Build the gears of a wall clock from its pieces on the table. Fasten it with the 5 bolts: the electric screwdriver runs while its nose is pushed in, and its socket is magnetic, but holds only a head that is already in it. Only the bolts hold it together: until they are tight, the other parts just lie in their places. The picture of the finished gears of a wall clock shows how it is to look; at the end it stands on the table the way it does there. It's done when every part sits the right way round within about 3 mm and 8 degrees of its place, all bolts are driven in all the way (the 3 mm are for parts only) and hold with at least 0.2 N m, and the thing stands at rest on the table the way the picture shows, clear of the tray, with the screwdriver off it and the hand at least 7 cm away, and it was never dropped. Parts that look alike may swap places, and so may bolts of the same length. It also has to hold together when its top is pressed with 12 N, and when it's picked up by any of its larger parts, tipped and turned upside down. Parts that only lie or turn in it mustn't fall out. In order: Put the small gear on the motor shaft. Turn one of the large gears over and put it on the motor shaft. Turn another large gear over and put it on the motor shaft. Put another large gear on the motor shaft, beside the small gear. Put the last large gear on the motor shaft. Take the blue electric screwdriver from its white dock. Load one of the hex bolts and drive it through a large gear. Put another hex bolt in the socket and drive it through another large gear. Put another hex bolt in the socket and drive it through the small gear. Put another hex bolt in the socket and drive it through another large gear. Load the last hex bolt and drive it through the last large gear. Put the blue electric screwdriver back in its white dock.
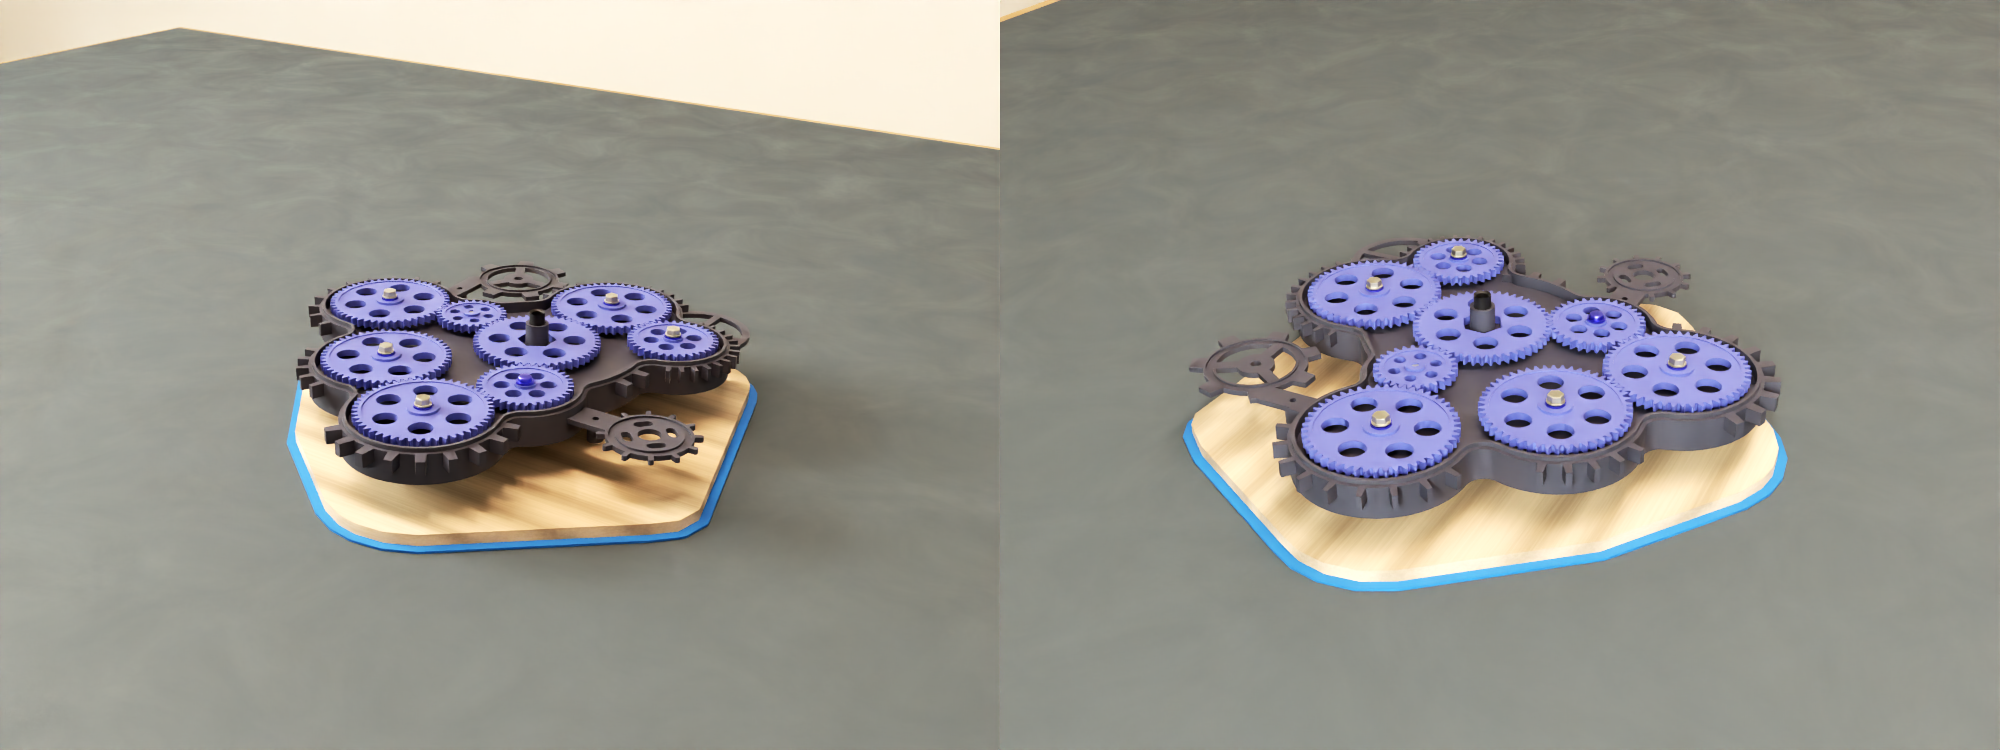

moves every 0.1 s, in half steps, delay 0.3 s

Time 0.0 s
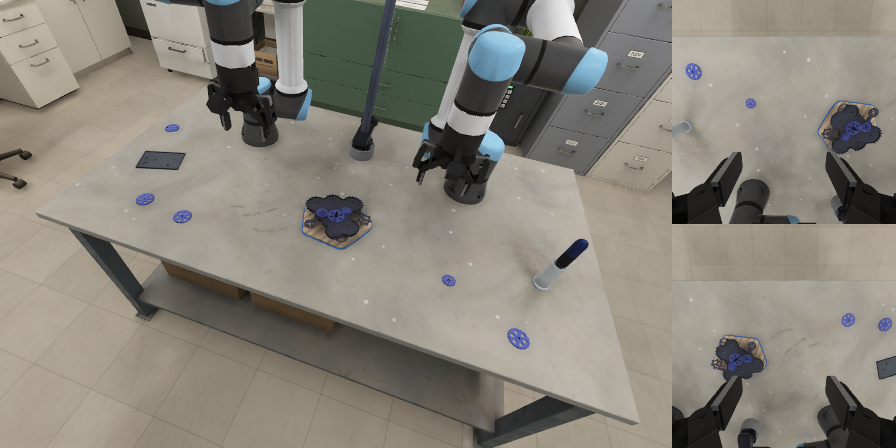C549 R451608411500600500405500532085 L561619386500600501405500532085

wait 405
R498500501 L500502500
R492506501500502500500 L506510498500498500500
R483514505500504500475 L510524493500496500460
R465526511500506500500 L519544489500496500460
R449538513500510500500 L527564486500494500465
R437548516500514500500 L534580483500490500500
R428554520500516500500 L540590481500488500500
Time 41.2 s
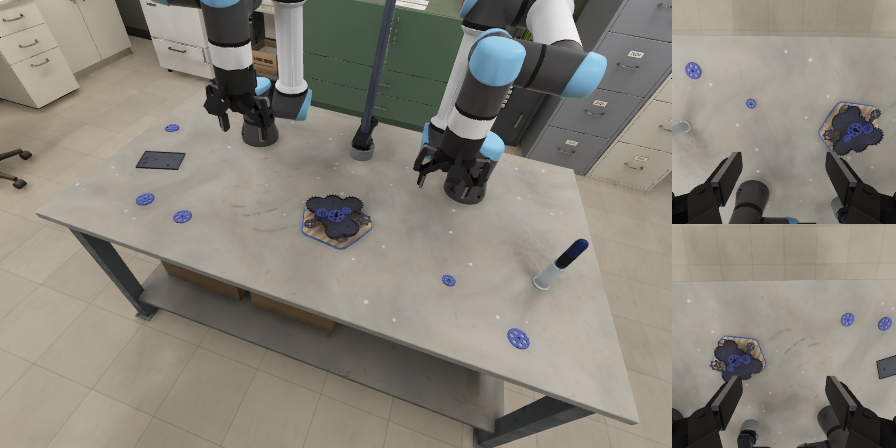C549 R448610411500600500406500534063 L563623385500600501405500530063

R424556522500516500500 L541594478498488501500
R424558522499514503500 L541596478497488499500
R424556522499514503500 L541596480497488499500
R424558522501516502500 L541596480497488499500
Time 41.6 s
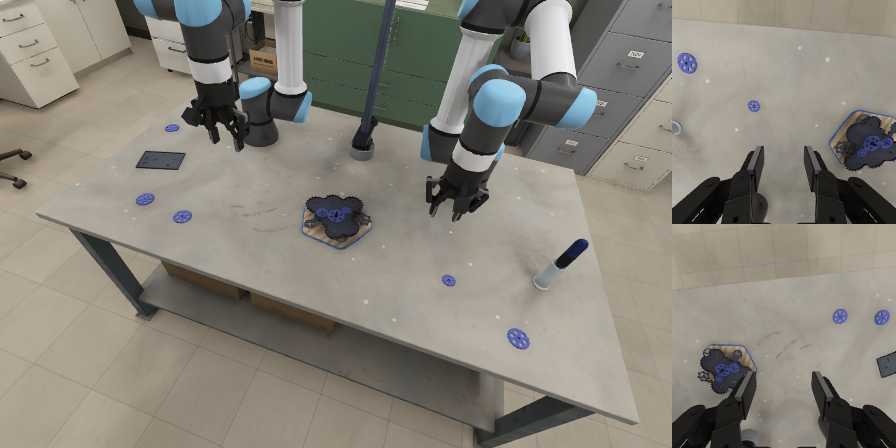C549 R435619415500600500409500542060 L569638382500600502403499524044

R424558522501516502500 L541594478497490499500
R424556520499516503500 L541594478499490498500
R424556520498516501500 L541594480500488500500
R424558522500516500500 L538590481498488501500
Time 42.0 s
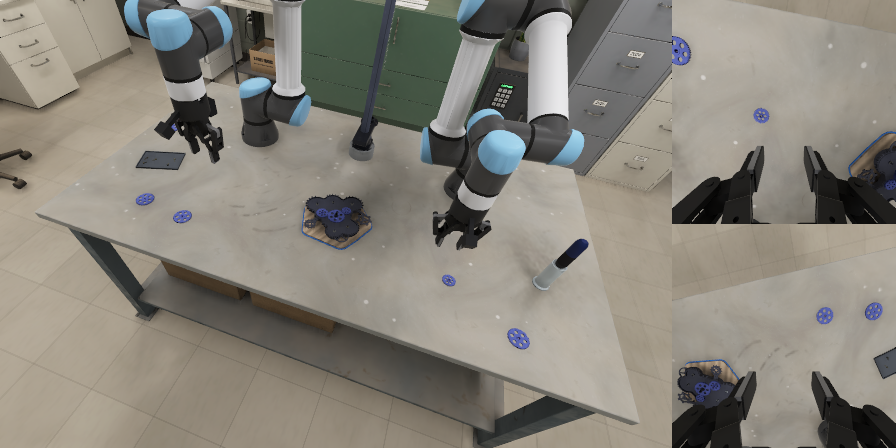C549 R416634420500600500415500553060 L580662376500600501401500514044

R424558522501516502500 L530580485497492499500
R424558522501516502500 L523564488497494499500
R424556522501514502500 L514540492
R424556520499514503500 L505522496
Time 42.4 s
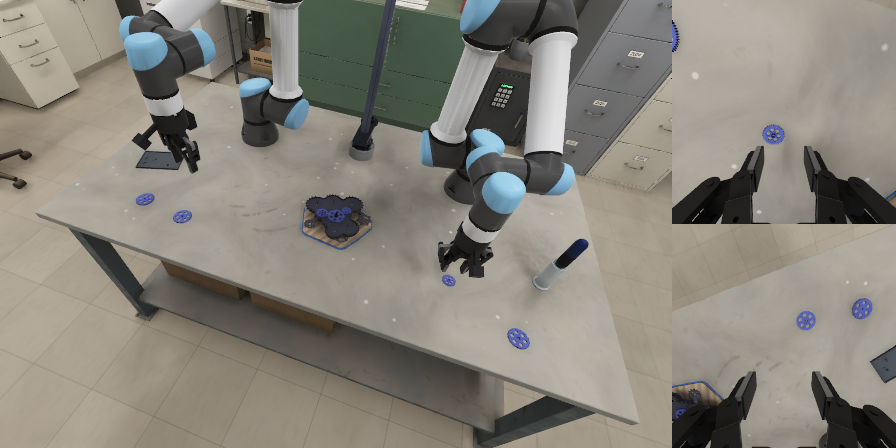C549 R401645424501600500422501562060 L587680373499600502400499506044

R424558520499516503500 L501510497
R426558521501516502500
R426558521501516502500
R424556520501516502500
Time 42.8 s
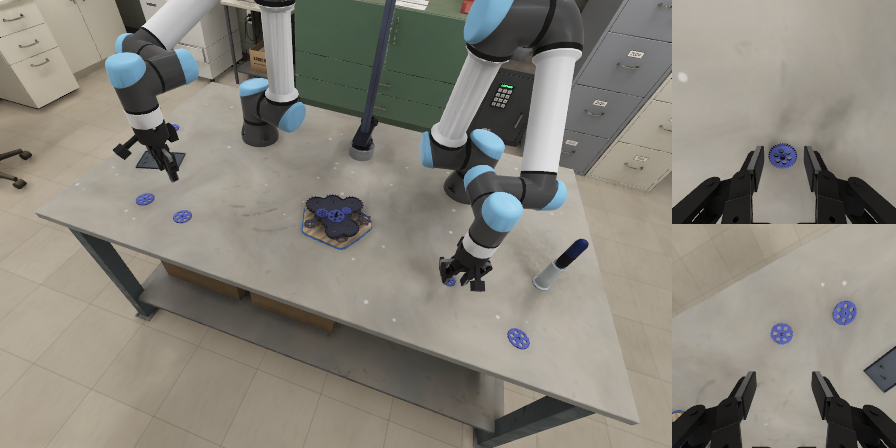C549 R382660429500600500431500572060 L590690371500600501400500503044

R422556521498516501500
R422554521498514501500
R426554521501514502500
R432554519501514502500
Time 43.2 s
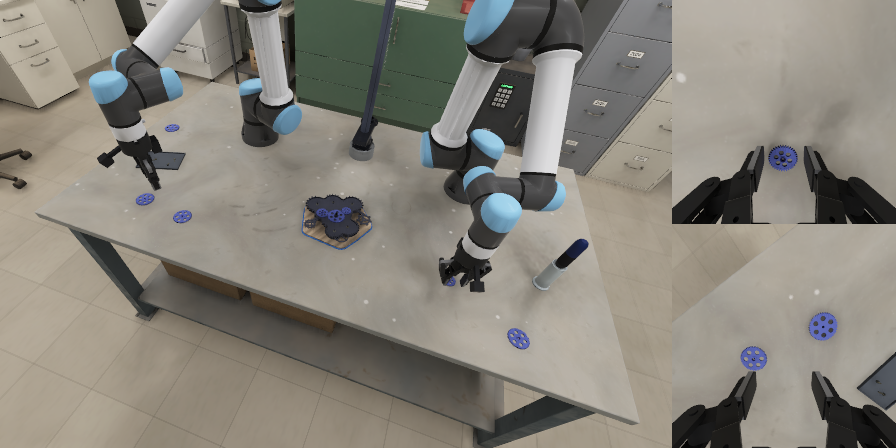C549 R366672434500600500440500580060 L591690371500600501400500503044

R446550512499512503500
R460544509499508503500
R478532505501504502500
R492518501
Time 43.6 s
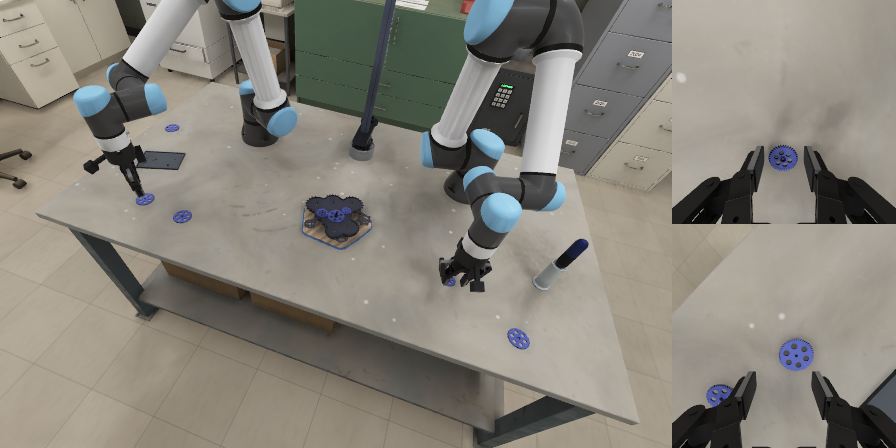C549 R350684439500600500449500586060 L591690371500600501400500503044

R498508501
R500502500
hold
hold
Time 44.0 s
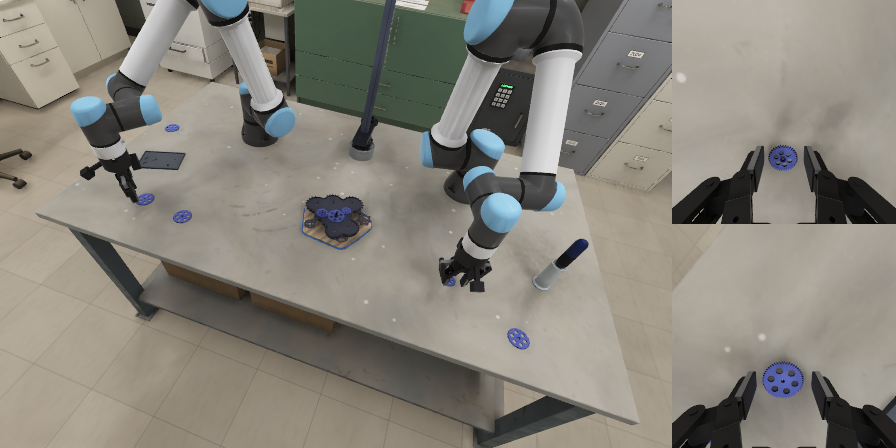C549 R346690440500600500451500587060 L591690371500600501400500504044

hold
R500500500
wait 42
R503502501 L500500500500502500500
R508504503 L499500503500506500500
R513510505 L500502504500514500500
R517514508 L500502504500524500500
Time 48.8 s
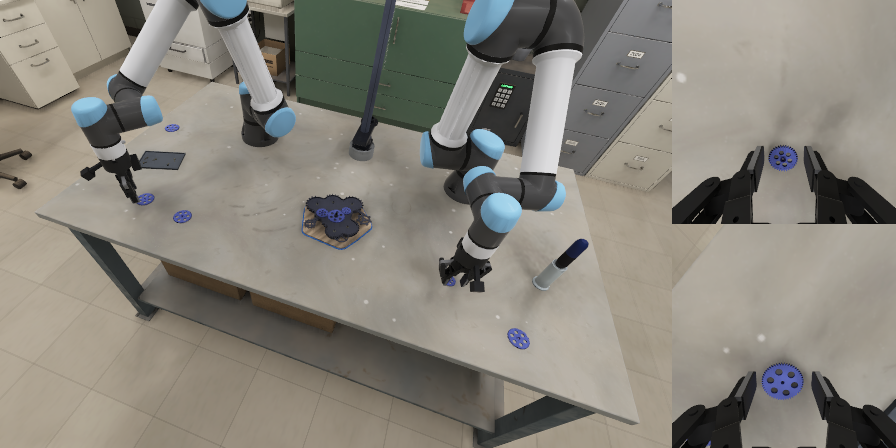C549 R346690440500600500451499587060 L591690371500600501400500504044

R519518509500498500500 L501502506500530500500
R517520508 L501502506500534500500
R511518506 L501504506500536500500
R503514501 L501504508500536500500
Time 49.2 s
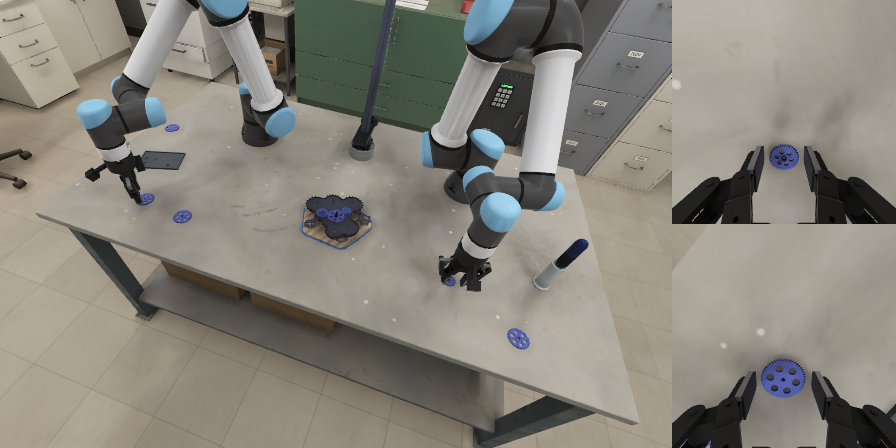C549 R348692441500600500451499587060 L591691371500600501401500514044

R500510500 L501504508500536500500
L501502506500536500500
R500500500 L501502506500536500500
R500500500500500500497 L501504506499536498500
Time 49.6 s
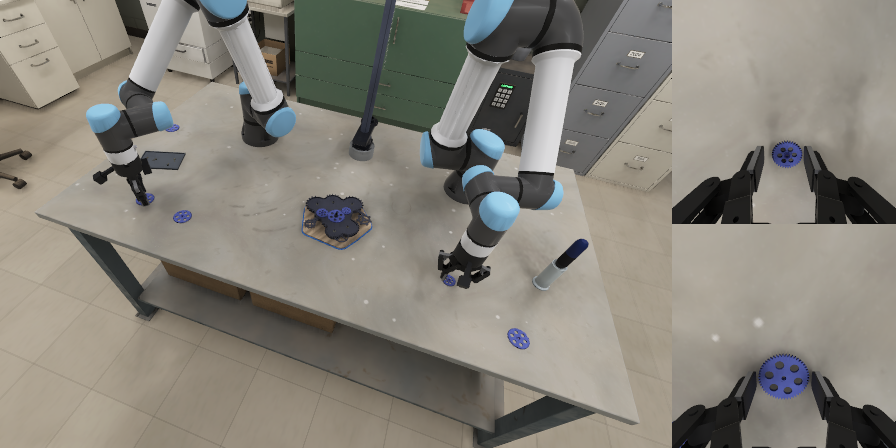C549 R351696442499600500451500587060 L591691373500600501409499540044

L501504508499538498500
R500500500500500500494 L501504508500538500500
L501504506500536500500
L501506506500532500500
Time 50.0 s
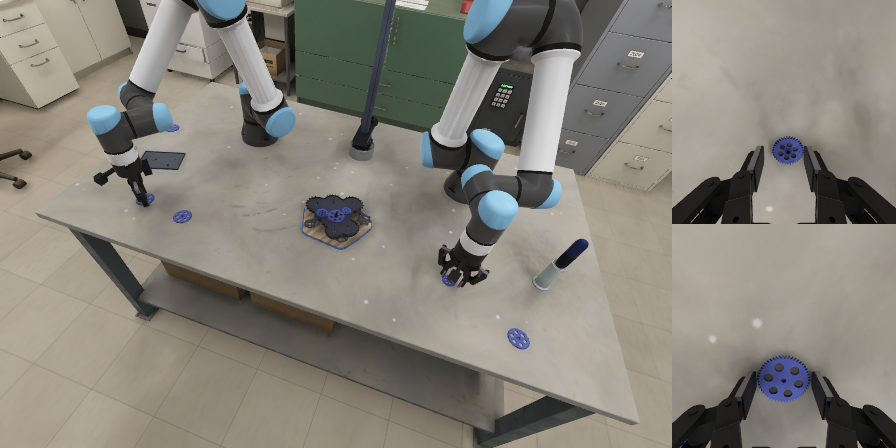C549 R351697442500600500451500587057 L591692375500600500426500567044

L501508506500528500500
L500510504500520500500
L499512503500512500500
L501512502500506500500
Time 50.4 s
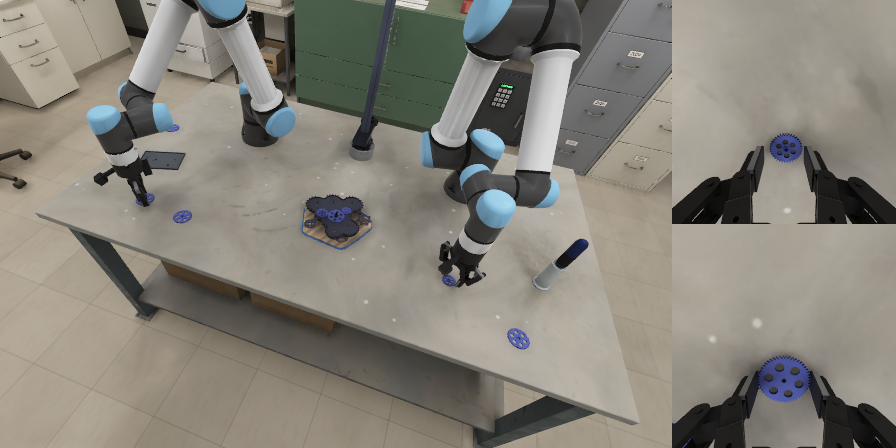C549 R351697442500600500451500587055 L591693376500600500444500583044

L500510500
L500506500
hold
L500500500500500500496
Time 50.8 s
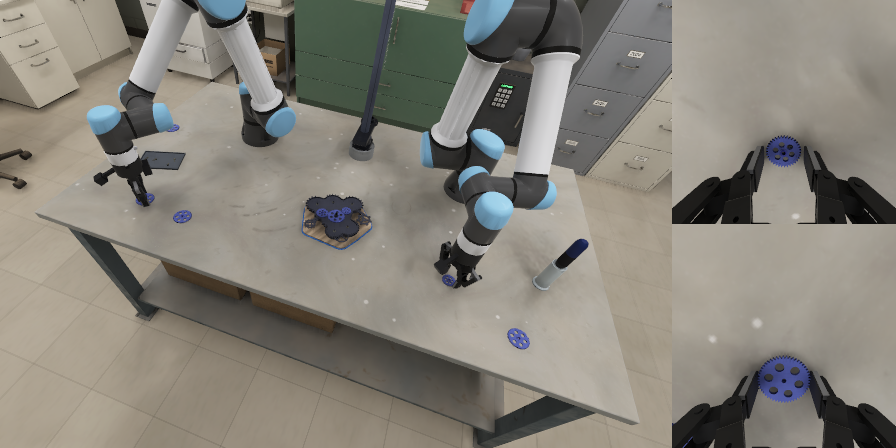C549 R351697442499600500451500587055 L591696377500600500454500589044

hold
L500500500500500500493
hold
hold
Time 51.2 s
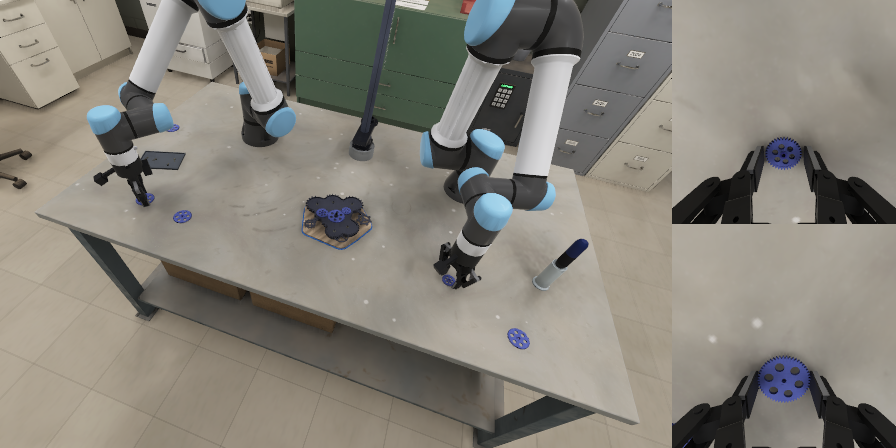C549 R351697442499600500451500587055 L591696377500600500454500589040

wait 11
L500498500
L500494500
L494484501500496500493
L485470505500490500500
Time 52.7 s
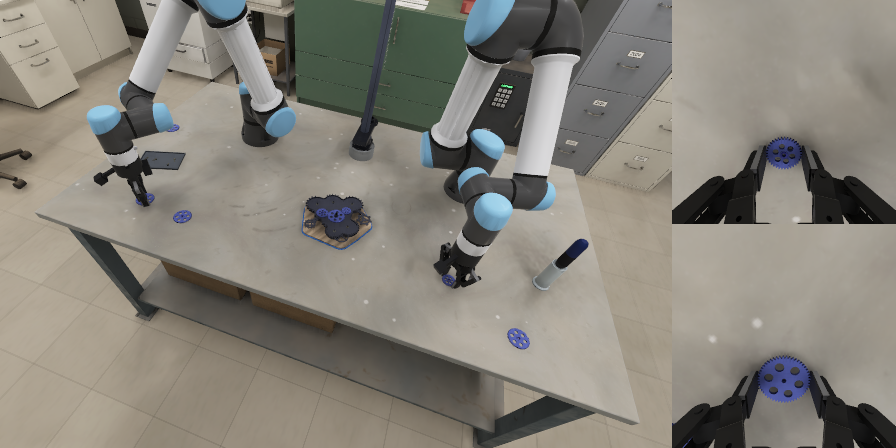C549 R351697442499600500451500587055 L591696377500600500454500589039

L471458513500482500500
L453448518500470500500
L437448525500460500500
L424456531501452502500
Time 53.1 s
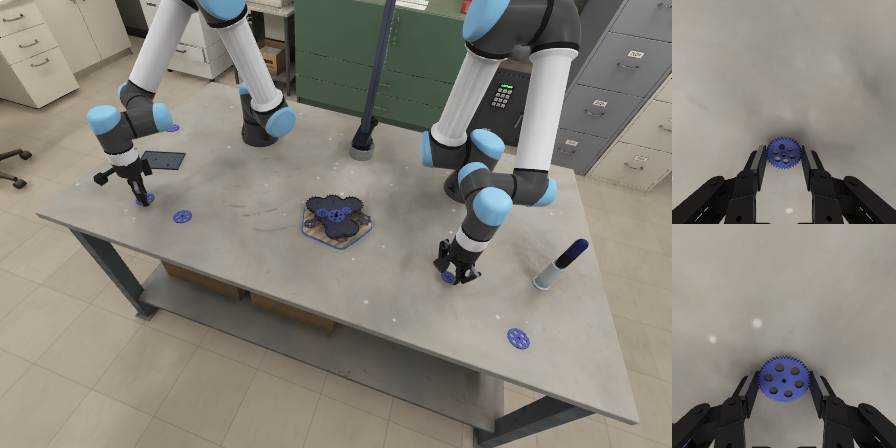C549 R351697442499600500451500587055 L587690378500600500447500585039

L417470536501446502500
L407482538503442501500
L404494539501440502500
L401498538501438502500
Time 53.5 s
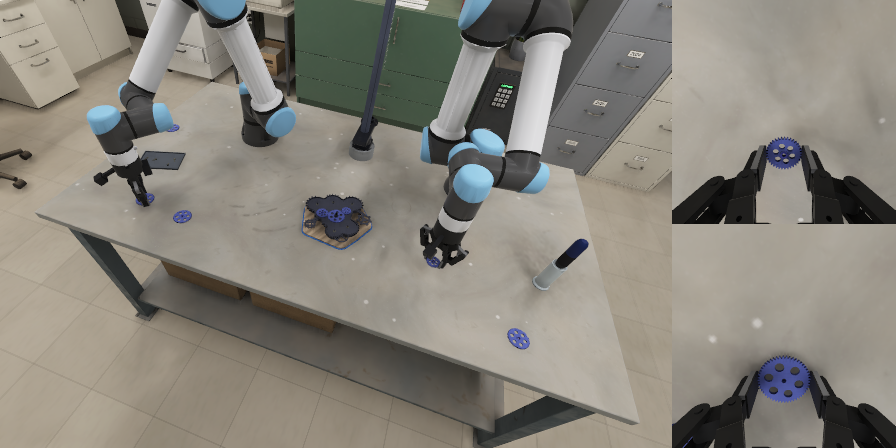C549 R351697442499600500451500587055 L574681383501600500424501565039

L402500540500438504500
L403500542500438504500
L404500539502440504500
L402500540501440502500
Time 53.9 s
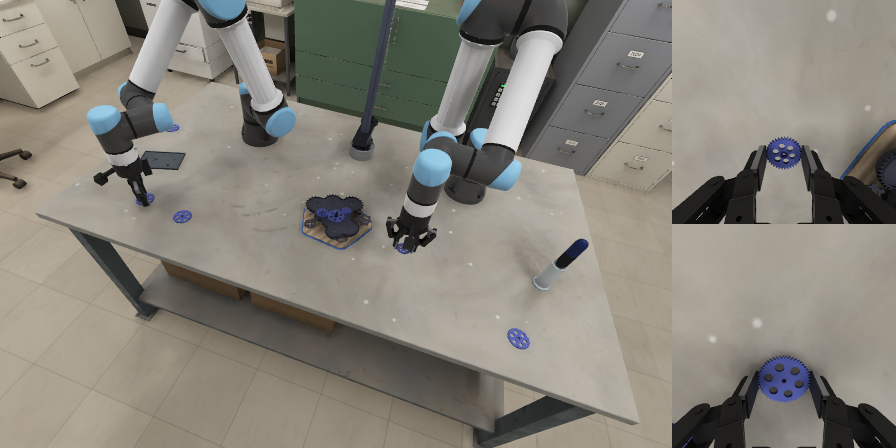C549 R351697442499600500451499587055 L553679392502600500403502523039

L404500539501438502500
L405500537499438503500
L408502535500442504500
L415504535502446504500
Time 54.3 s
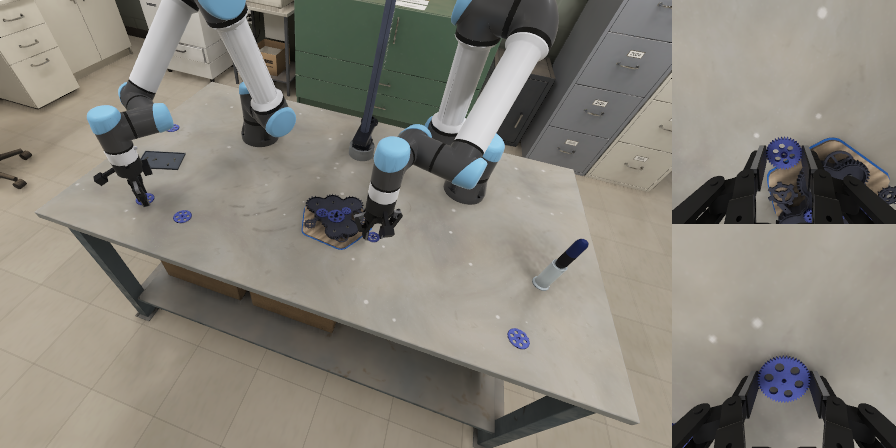C549 R351697442499600500451499587055 L531679401502600500403501477039

L428508529502454504500
L446514521501466502500
L468516512501480502500
L486516504
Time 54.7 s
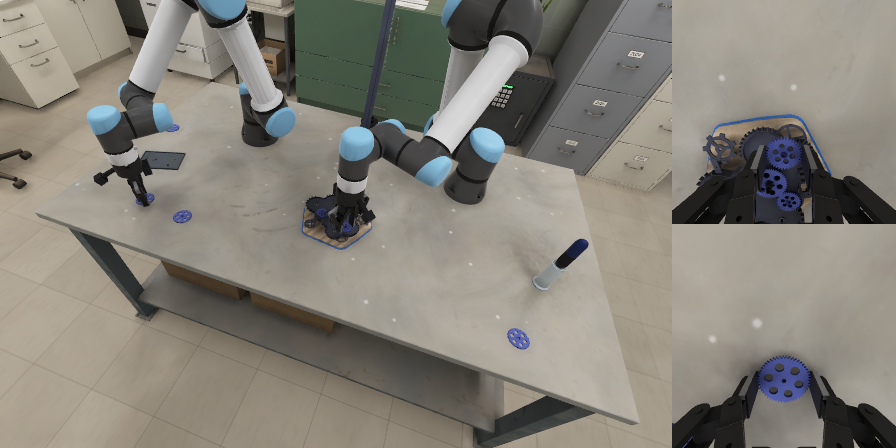C549 R351697442499600500451499587055 L510680410501600500424501435039

L498512501499498503500
L500506500
L499500498500500500500
L500500500
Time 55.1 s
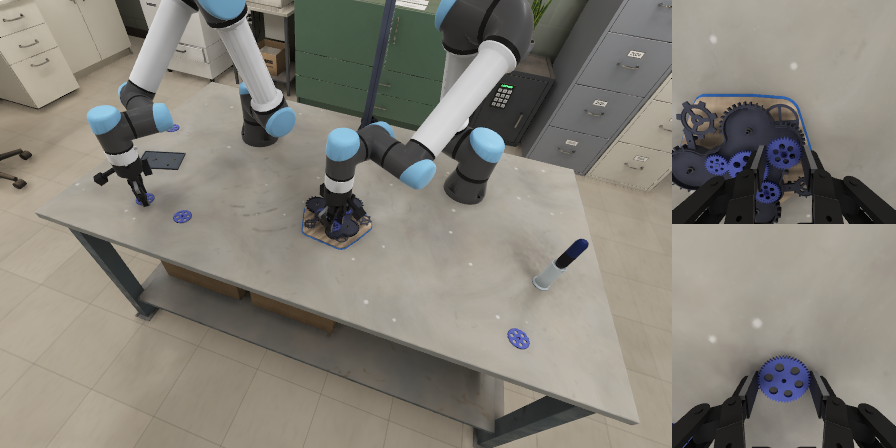C549 R351697442499600500451499587055 L506683411500600500430500428039

hold
hold
hold
hold
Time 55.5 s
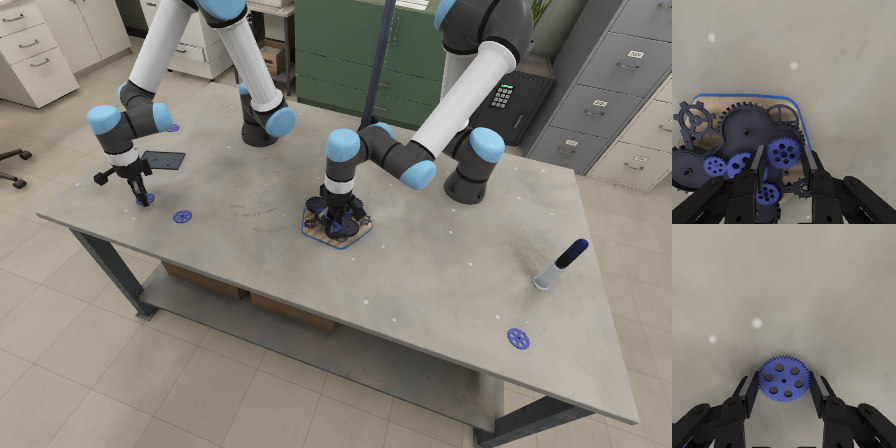C549 R351697442499600500451500587055 L506683411500600500431500428039

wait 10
L500502500
L500504500
L502508499
L503510501
L503512501
L500510500
L500508500
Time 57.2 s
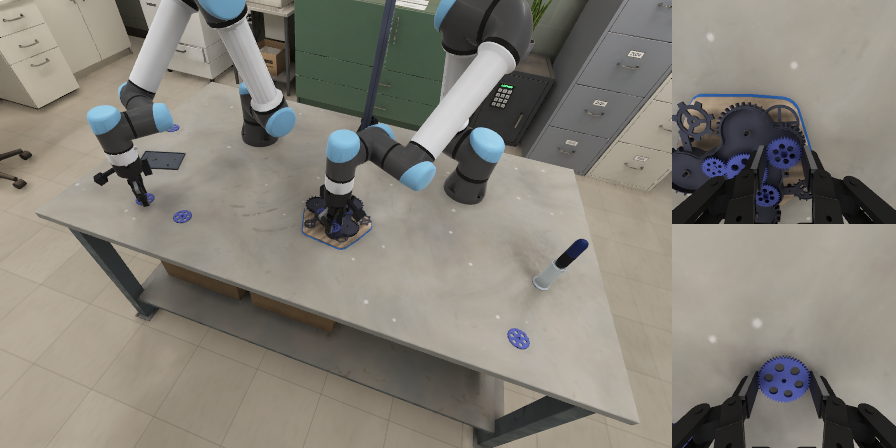C549 R351697442499600500451500587055 L506685411500600500431500428039

hold
L500502500
hold
hold
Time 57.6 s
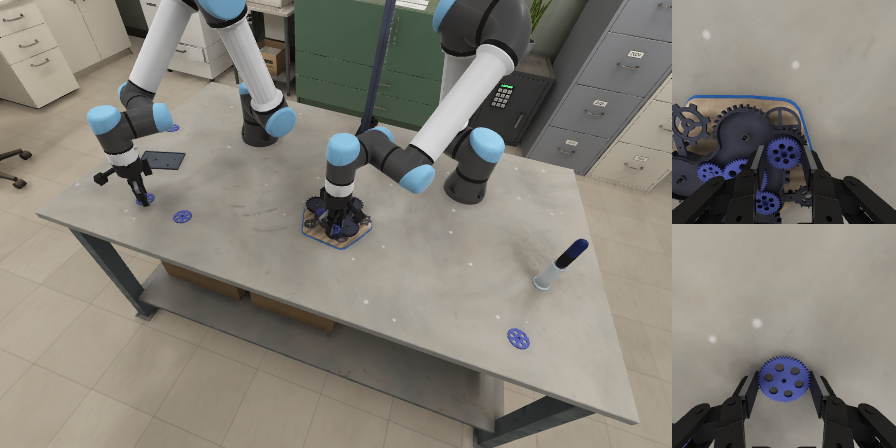C549 R351697442499600500451500587055 L506687411500600500431500428039

L503502501
hold
L498502501
L497500499
L501500497
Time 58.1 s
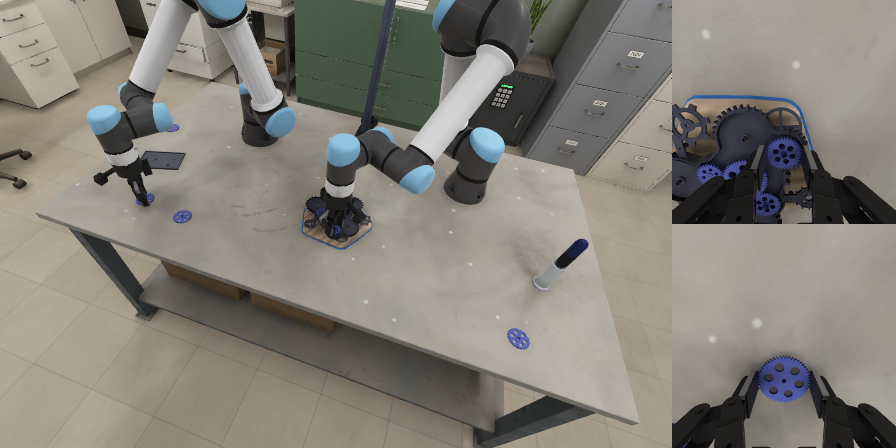C549 R351697442499600500451500587055 L507687412500600500431500428039

hold
L500500500
hold
L499500498
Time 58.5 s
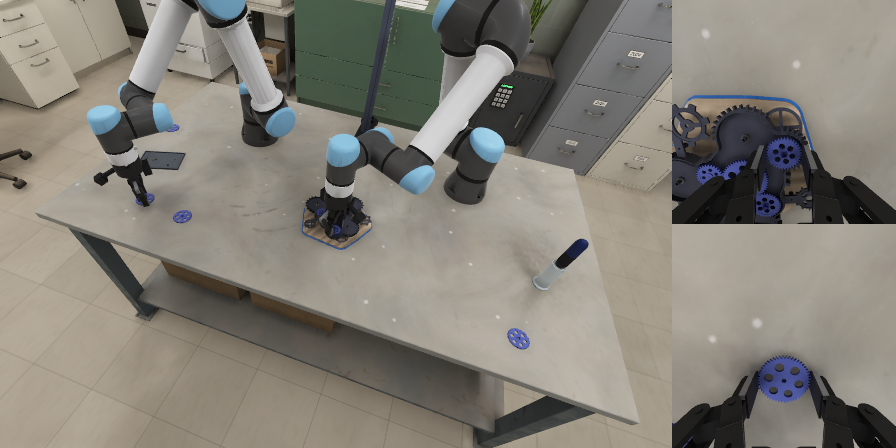C549 R351697442499600500451500587055 L506687412500600500431500428039

hold
L502500499
hold
hold
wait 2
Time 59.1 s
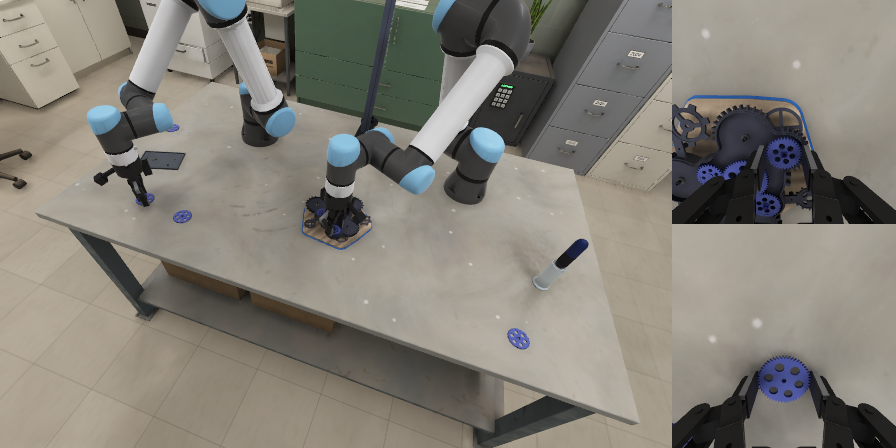C549 R351697442499600500451500587055 L507687412500600500431500428039

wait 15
L500500500500500500514
L500500500500500500506
hold
hold
hold
hold
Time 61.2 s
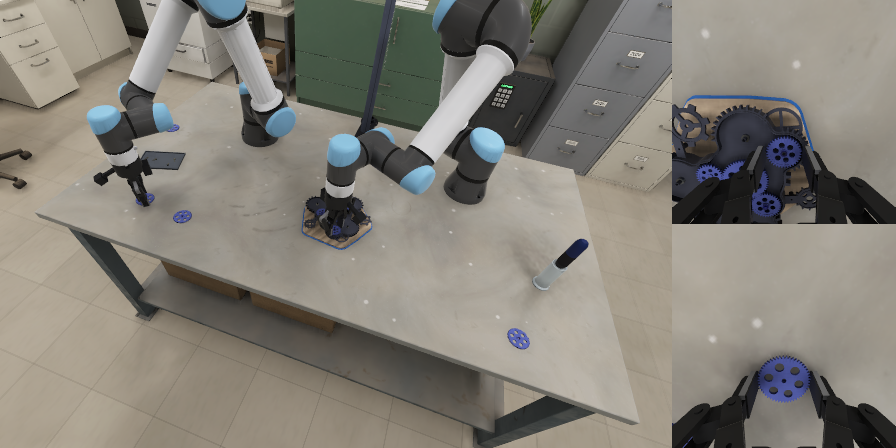C549 R351697442499600500451500587055 L507687412500600500431500428045

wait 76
R502498499 L500496500
R502492499500500500493 L500490500
R506482499501498497500 L497480499497500503500
R515470495501496493500 L492468501490502507518
R531456491504492485500 L485458505480508515500
R546444486508490479500 L475448507469512524500
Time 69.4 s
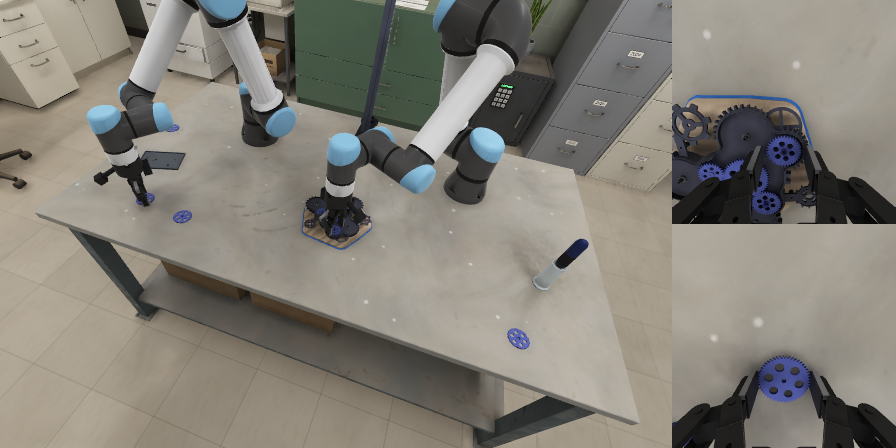C549 R351696442499600500451500587055 L507686412500600500431500428045

R563446479512486473500 L467446510460514533500
R575454476514484466500 L463442510452516540500
R583462475516482461500 L457440512447516545500
R590470472517482458500 L455438513446514545500
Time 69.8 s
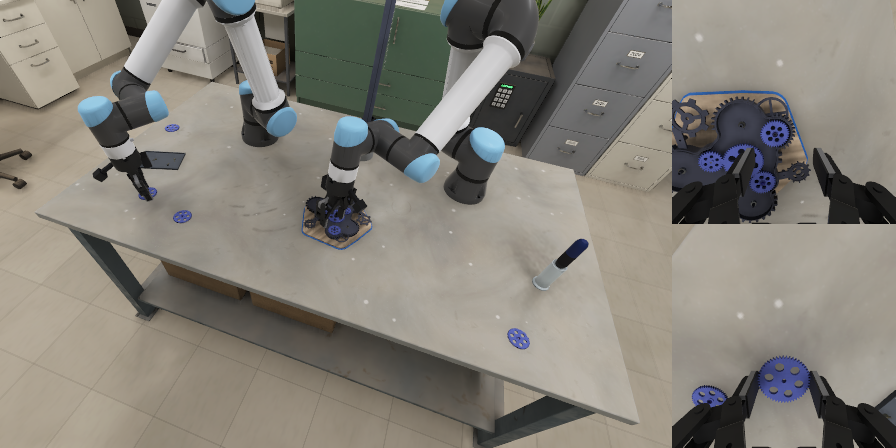C549 R359685440511599505445502583055 L502675412485597482428477435063

R592474471519484459500 L455438513446512547500
R591472474519484459500 L455436513446510552500
R589466474519486459500 L454436515447508554500
R587462475520488461500 L454434515447506554500
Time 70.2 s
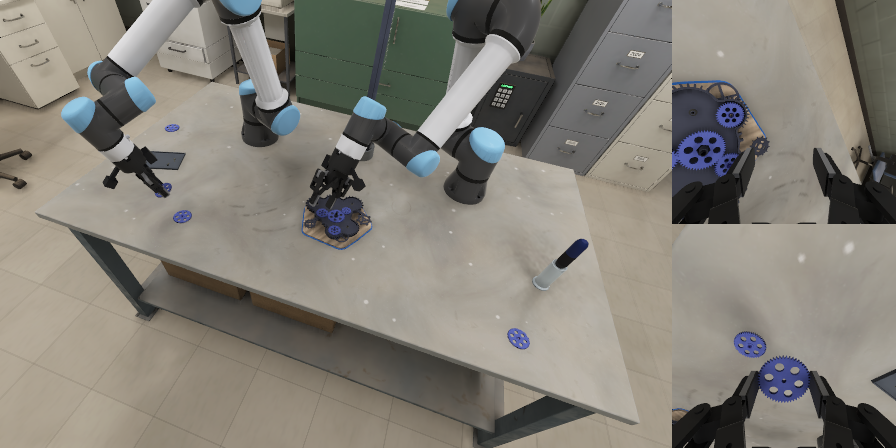C549 R375678435533593517437508577055 L494664415456578455434438457063

R585458474521488463500 L456440510454504550500
R587458473523490464500 L458452503463502545500
R585460474524490464500 L460468493471502534500
R585460474524492466500 L465482485481502521500
